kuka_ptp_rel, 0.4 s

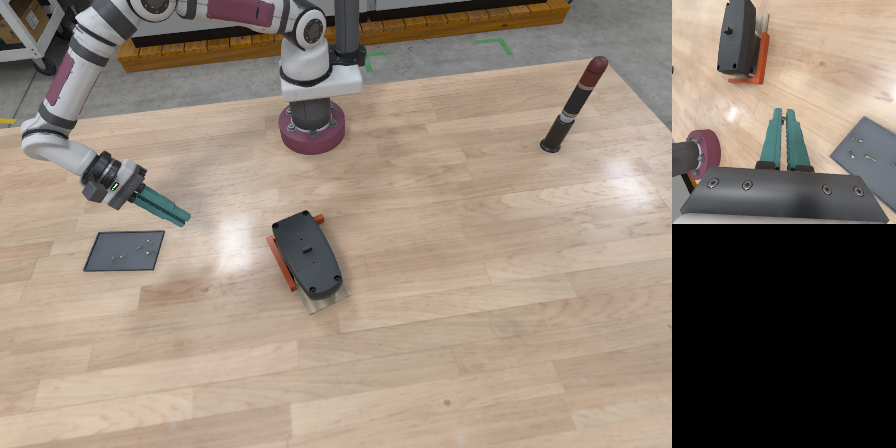R joints 59 56 72 -1 99 63, 304 -284 98, 19 61 -77, 33 -78 -54, 6. Camera 769 -24 697, -56 5 -83, 14 99 -3

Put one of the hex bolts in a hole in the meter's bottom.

PTP_REL {A1 0.86, A2 -3.47, A3 19.20, A4 17.53, A5 0.38, A6 -33.64}
GRIP(0.0)
